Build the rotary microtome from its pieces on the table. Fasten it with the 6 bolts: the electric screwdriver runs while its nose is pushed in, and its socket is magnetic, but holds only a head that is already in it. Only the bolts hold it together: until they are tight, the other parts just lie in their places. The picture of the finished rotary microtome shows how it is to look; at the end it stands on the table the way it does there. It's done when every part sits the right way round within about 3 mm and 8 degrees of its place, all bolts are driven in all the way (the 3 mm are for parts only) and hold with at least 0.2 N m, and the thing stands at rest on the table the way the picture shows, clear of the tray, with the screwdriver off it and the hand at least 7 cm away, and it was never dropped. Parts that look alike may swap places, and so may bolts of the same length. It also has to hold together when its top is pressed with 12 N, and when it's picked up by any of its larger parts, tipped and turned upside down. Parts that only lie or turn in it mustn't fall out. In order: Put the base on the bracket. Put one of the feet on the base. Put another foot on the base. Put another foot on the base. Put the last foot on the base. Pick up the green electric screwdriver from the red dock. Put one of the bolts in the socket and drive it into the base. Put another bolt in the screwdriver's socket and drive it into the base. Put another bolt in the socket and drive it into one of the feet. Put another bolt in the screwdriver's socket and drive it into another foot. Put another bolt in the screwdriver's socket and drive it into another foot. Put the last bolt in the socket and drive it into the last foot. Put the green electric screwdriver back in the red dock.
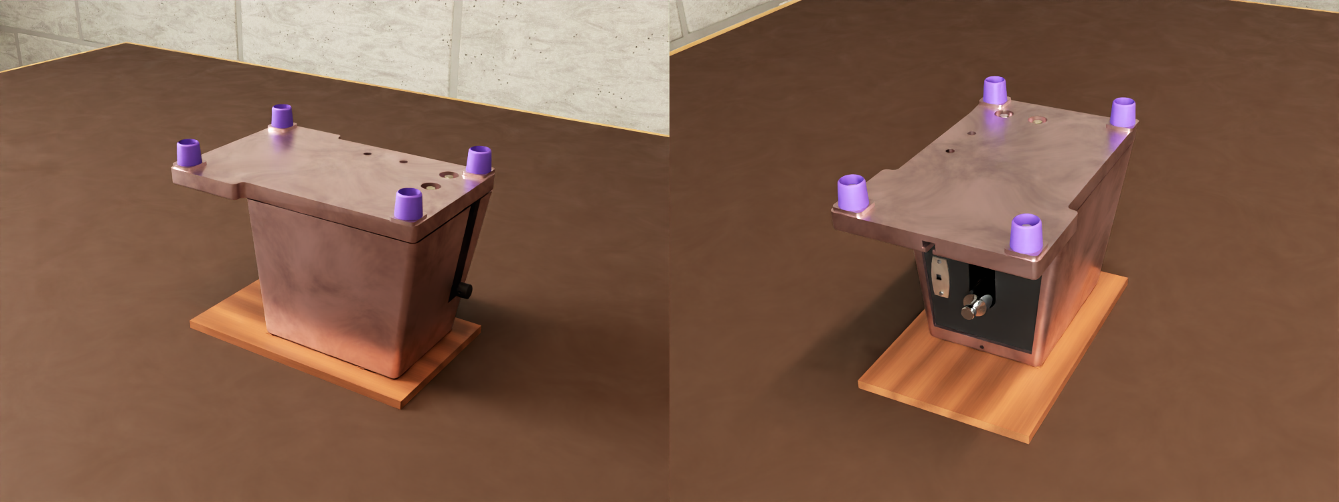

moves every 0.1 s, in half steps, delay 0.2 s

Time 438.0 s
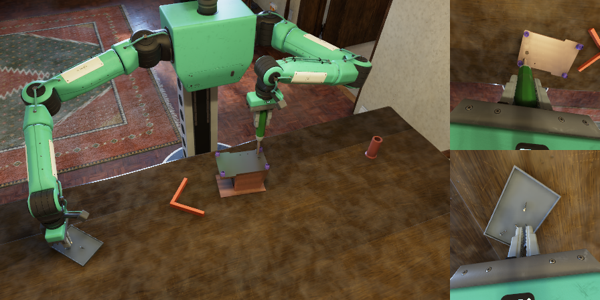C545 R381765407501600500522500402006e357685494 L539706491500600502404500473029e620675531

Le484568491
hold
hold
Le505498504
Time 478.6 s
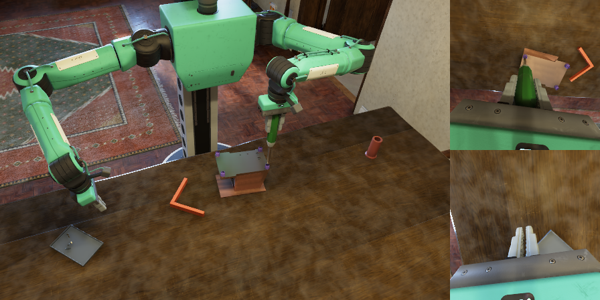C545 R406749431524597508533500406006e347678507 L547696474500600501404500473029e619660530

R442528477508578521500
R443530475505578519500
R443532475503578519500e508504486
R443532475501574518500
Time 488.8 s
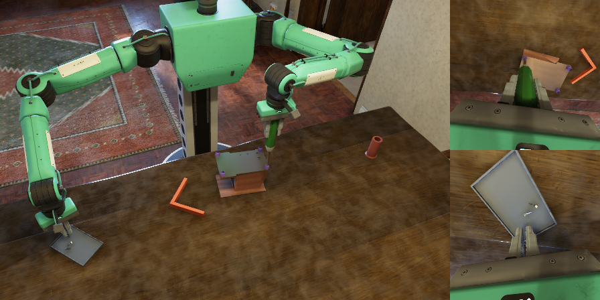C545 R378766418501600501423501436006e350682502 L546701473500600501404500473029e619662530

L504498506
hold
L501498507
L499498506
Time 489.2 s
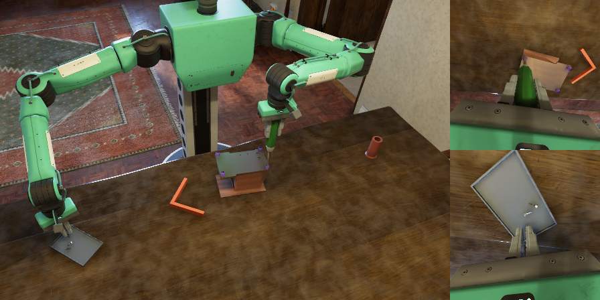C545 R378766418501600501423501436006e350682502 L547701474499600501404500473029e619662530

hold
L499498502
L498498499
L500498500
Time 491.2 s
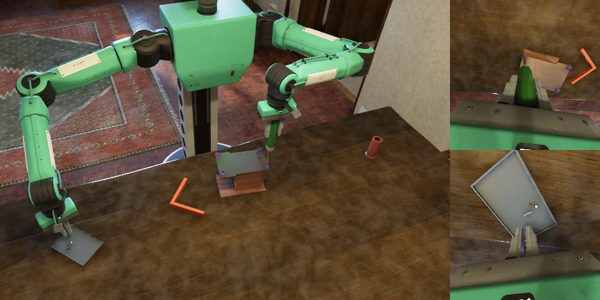C545 R378766418501600501423501436006e350682502 L546701474500600501404500473029e619662530

hold
L501506503
hold
L501506503
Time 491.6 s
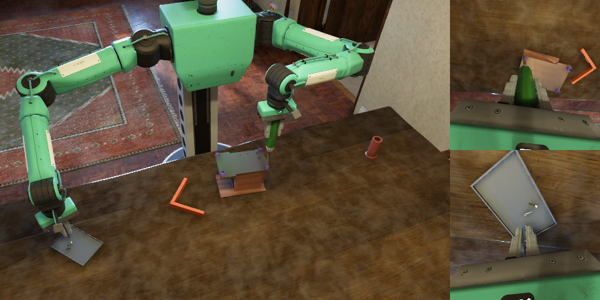C545 R378766418501600501423501436006e350682502 L546702474500600501404500473029e619663530

L501506503
hold
L501508503
hold
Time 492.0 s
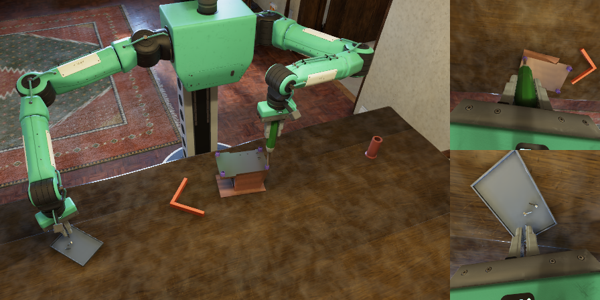C545 R378766418501600501423501436006e350682502 L546702474500600501404500473029e619663530

hold
hold
hold
hold
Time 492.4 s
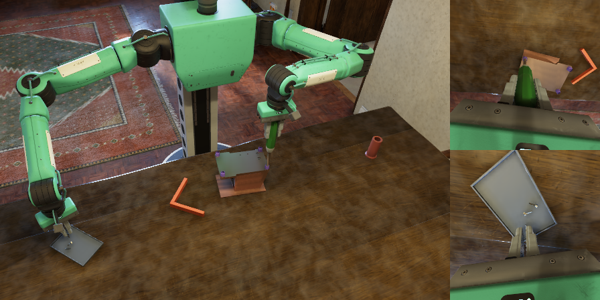C545 R378766418501600501423501436006e350682502 L546702473500600501404500473029e619663530

L503508503
hold
hold
L501506503
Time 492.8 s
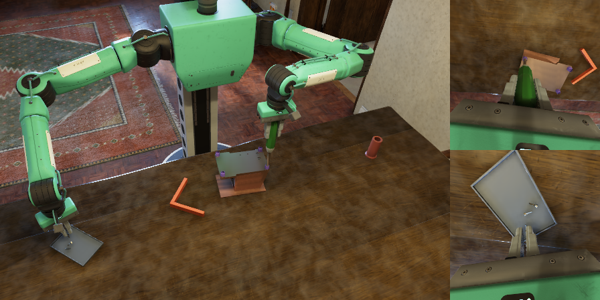C545 R378766418501600501423501436006e350682502 L546702474500600501404500473029e619663530

hold
hold
L501508503
hold
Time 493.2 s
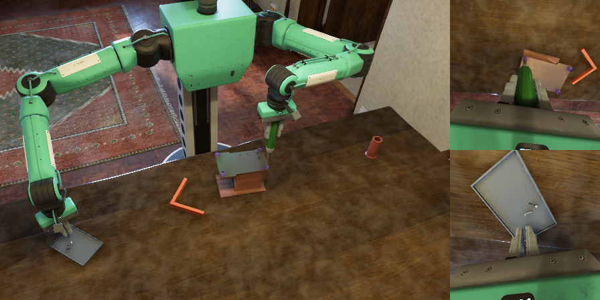C545 R378766418501600501423501436006e350682502 L546703474500600501404500473029e619663530

hold
hold
hold
hold
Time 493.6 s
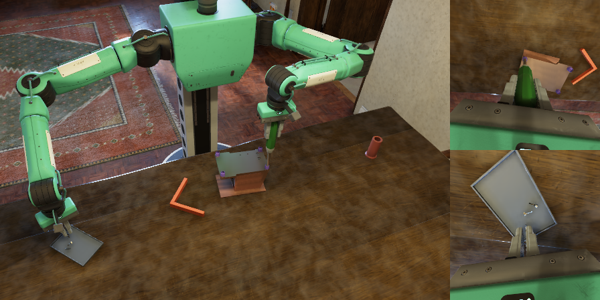C545 R378766418501600501423501436006e350682502 L546703474500600501404500473029e619663530

hold
Le479614478
hold
hold
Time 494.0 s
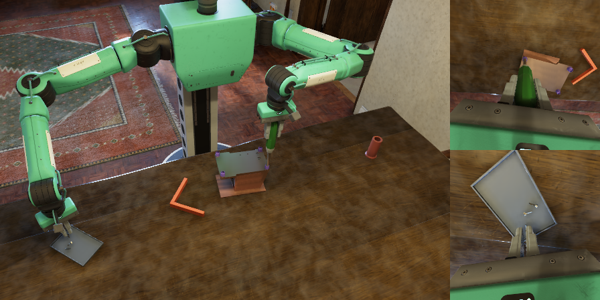C545 R378766418501600501423501436006e350682502 L546703474500600501404500473029e619663530

Le503492503
Re503502497 Le505484504
Le505480504
Re501514498 Le502486501
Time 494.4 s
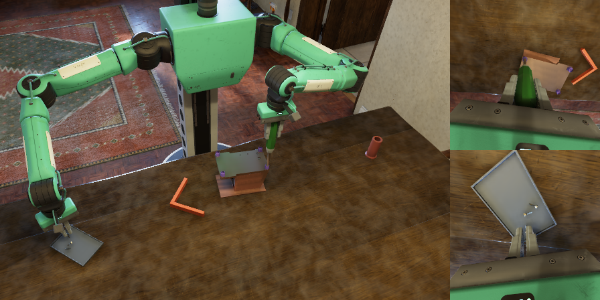C545 R378766418501600501423501436006e350683502 L546703473500600501404500473029e617676528

Le502482501
Le503486503
Le501480503
Re502508496 Le501486503
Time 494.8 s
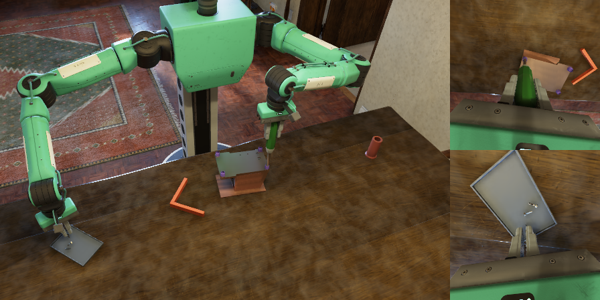C545 R377766418501600501423501436006e350684503 L546703473500600501404500473029e618672529

Le501484503
L501504503e501480503
Le501484503
hold
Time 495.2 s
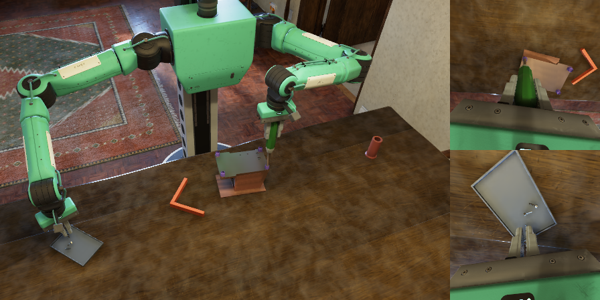C545 R378765418501600501423501436006e350684503 L546703473500600501404500473029e619668530

L501506503
hold
hold
hold
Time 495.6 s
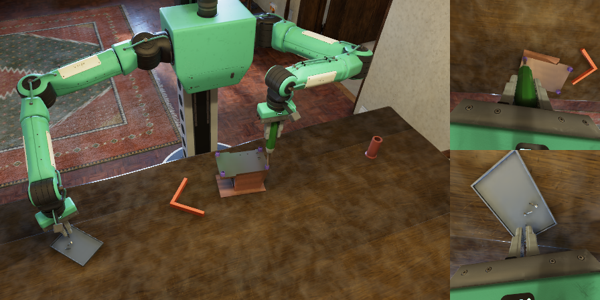C545 R378766418501600501423501436006e350684503 L546703474500600501404500473029e619665530

hold
L501506503
hold
L503506503
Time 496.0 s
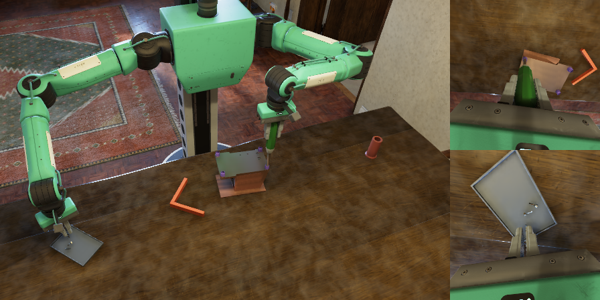C545 R378766418501600501423501436006e350684503 L546703473500600501404500472029e619665530

L503506503
hold
hold
hold
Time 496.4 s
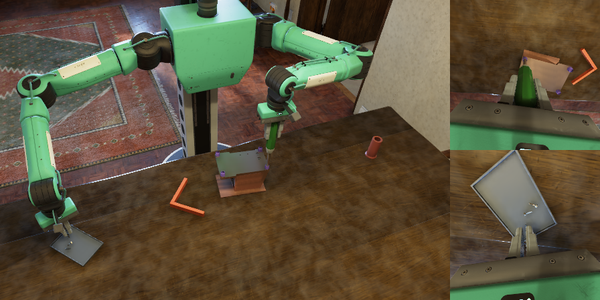C545 R378766418501600501423501436006e350684503 L546703474499600501404500473029e619665530

hold
hold
hold
hold
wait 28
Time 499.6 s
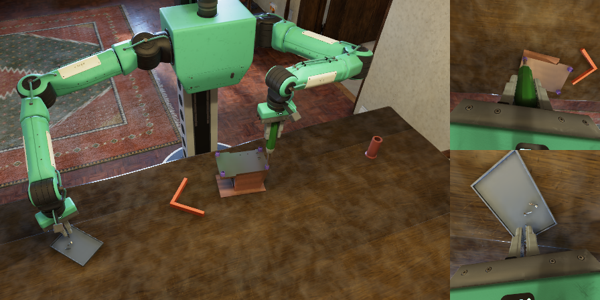C545 R378766418501600501423501436006e350684503 L546703474499600501404500473029e619665530

hold
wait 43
R501500503
R502508501
R502516501497502501500
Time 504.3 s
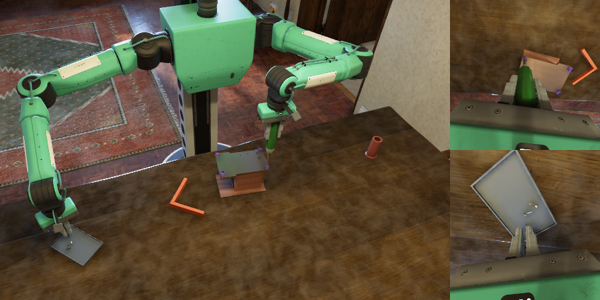C545 R378766418501600501423501436006e350684503 L546703474499600501404500473029e619665530

R502522501
R501522503
R501520503
R501514503
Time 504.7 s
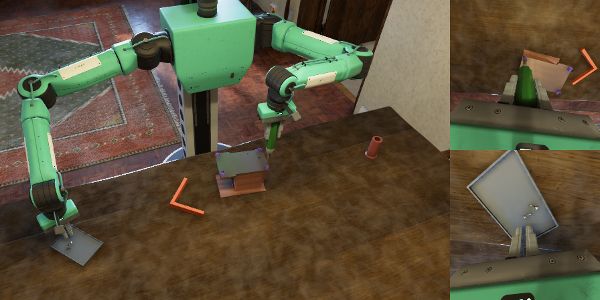C545 R378769418500600500422500437006e350685502 L547703474499600501404500473029e619665530

R501508503
R500502504
hold
hold
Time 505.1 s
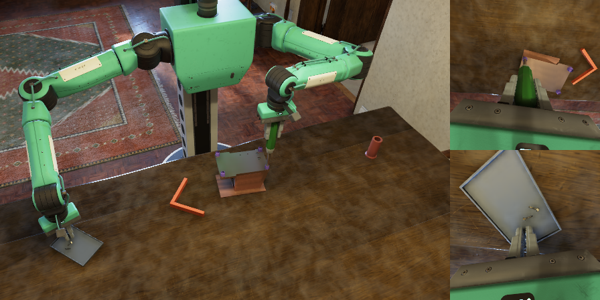C545 R377772418500600500422500437006e351686502 L546703474499600501404500473029e619665530

R500502504500502500494
hold
hold
hold
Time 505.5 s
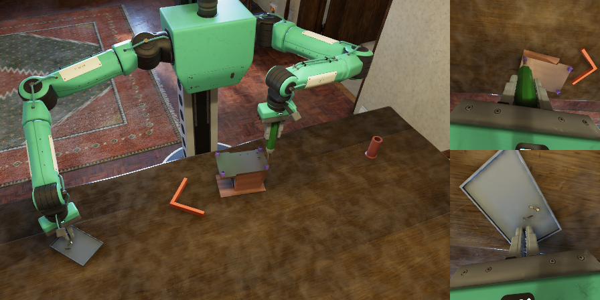C545 R377772418501600499422500437003e350686502 L547703474499600501404500473029e619665530

hold
hold
hold
hold
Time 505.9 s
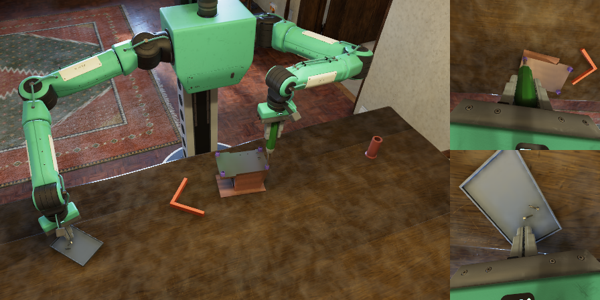C545 R377772418501600499422500438002e350685502 L547703474499600501404500473029e619665530

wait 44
R501498503 L501502503
R501492503 L501498503
R508478506500492500500 L499488502
R521462511501482498500 L499476502
R540452519501464494500 L490460502498500504500
R555446528501448487500 L480444502496500509500e490476493
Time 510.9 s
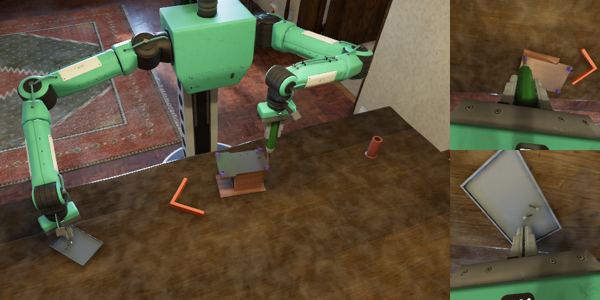C545 R378771419501600500423500436002e350685503 L546702473500600501404500473029e619665530

R566448533500434485500 L465446500496500514500
R567452536498426484500 L452450499494500519500
R565458537497420481500 L442462499493500521500
R564460534493420480500 L437468499492500523500
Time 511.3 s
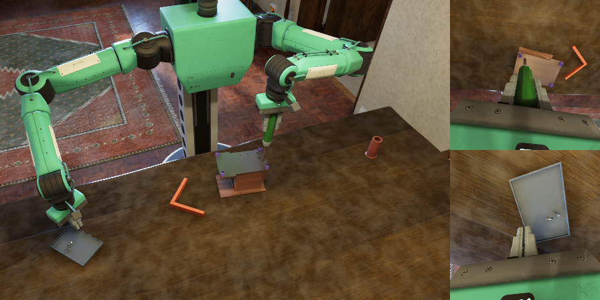C545 R386762422506600501444504417002e348682505 L543695473496600500404496473029e617661529

R563462536492420479500 L435474500493500525500e486508487
R563462536489422480500 L436478501493500525500
R560462537487422479500 L435482500492500525500
R558462536485422478500 L435484500492500525500
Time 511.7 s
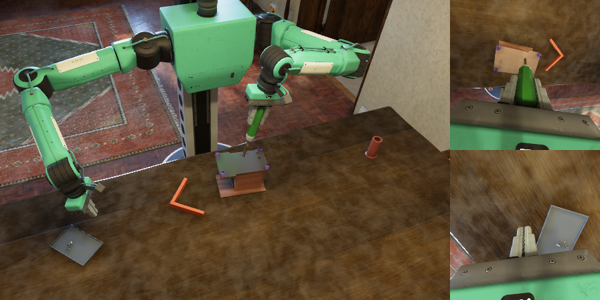C545 R402753430519598505505504400002e347680508 L529687472478598495406478473029e614662526

R557466534482422477500 L433494499493500525500
R558468532480424476500 L432500501494500524500
R558468532478424475500 L439508500494500519500
R557466534476424474500 L451510498494500513500e482518486
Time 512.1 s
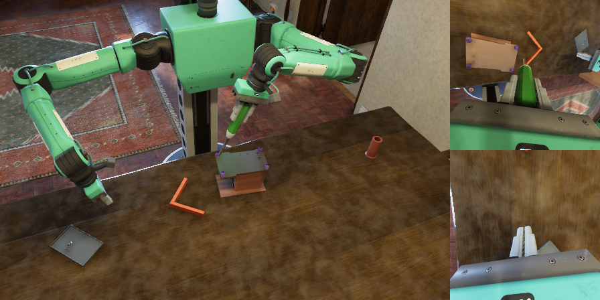C545 R414746437530595508557489419002e346679509 L515684472462592490412460475029e611666523

R557468535474426475500e501494498 L468510499496500509500
R557468534472428475500 L483506499
R558470532468428473500 L495502502
R559474530466430472500
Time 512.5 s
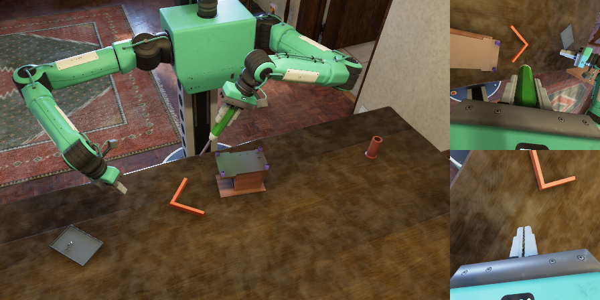C545 R426740443541590512586466463002e345679510 L504687471452587487416451476029e608670521

R557472529464430472500
R558472527464432472500 L501496503
R560474528462434473500
R562476529458434471500
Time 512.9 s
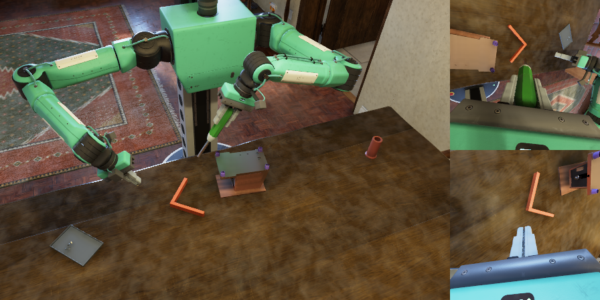C545 R438734449551585515583447518002e346679509 L504688470452587487417450476029e607670520

R562476527456436470500
R565474526457438468500
R566476524454440469500e514510478
R568478525451440468500
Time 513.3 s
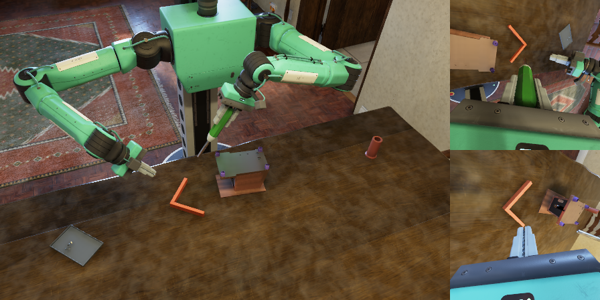C545 R450729455560578517550446567002e347680507 L504688470452587487417450476029e607670520

R572478525449442467500
R574480525451446468500
R575484524455454472500
R576490522460462476500e530526461
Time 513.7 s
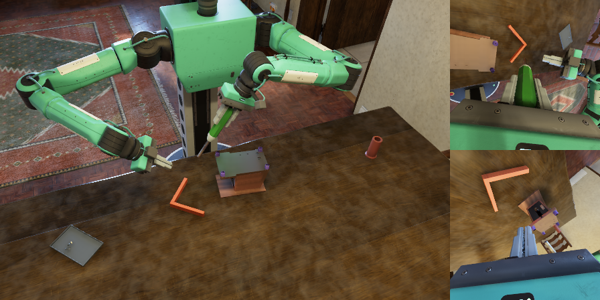C545 R462725459568571520510464593002e350683502 L504688470452587487417450476029e607670520

R565502521472474484500
R549508519485486489500
R529510513
R516510509498498499500
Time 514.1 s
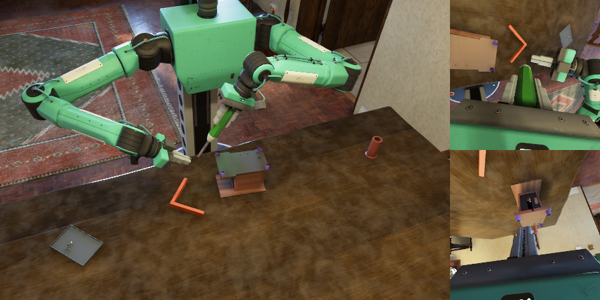C545 R479724464574563522474497596002e356688495 L504688470452587487417450476029e607671520

R507506505
R502500505
R501498503
hold
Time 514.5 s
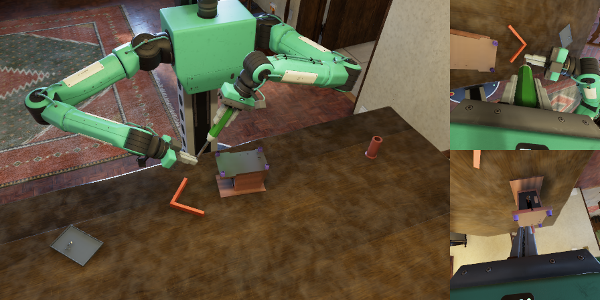C545 R483725465575562522471500596002e358690493 L504688470452587487417450476029e607671520

R501498503
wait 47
L499500502
L498504504
L497506503
L497506503
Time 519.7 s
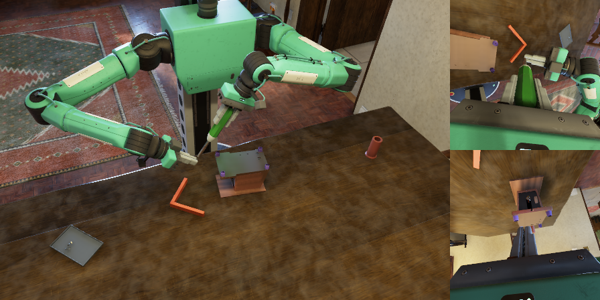C545 R483726466575562522471500596002e358690493 L503688470452587487417450476029e607671520

L497506501
L497506503
L495506502
L495508502
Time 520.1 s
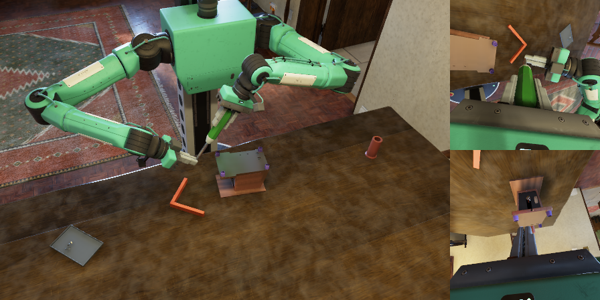C545 R483726466575562522471500596002e358690493 L503690470452587487417450476029e607672520

L495508502501500503500
L495508502
hold
hold
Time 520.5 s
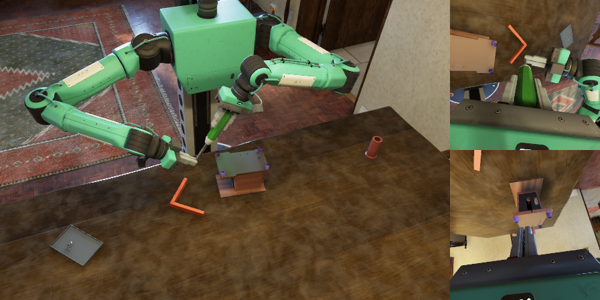C545 R483726465574563522471500596002e358690493 L502691470452587487417450476029e606673519

hold
hold
L500500504
L502498505
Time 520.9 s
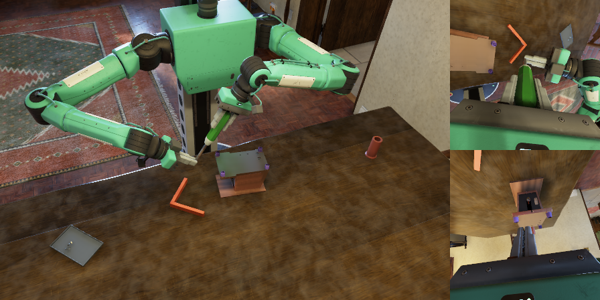C545 R483726465574563522471500596002e358690493 L502691470452587487417450476029e606673519

L502496505
L502494505
hold
hold
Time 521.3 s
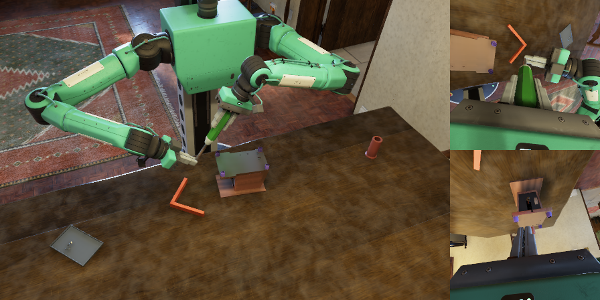C545 R483726466574563522471500596002e358690493 L502691470452587487417450476029e606673519

hold
hold
hold
hold
L500498504
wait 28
R503498503500500500515
R503498503500500500512
hold
hold
hold
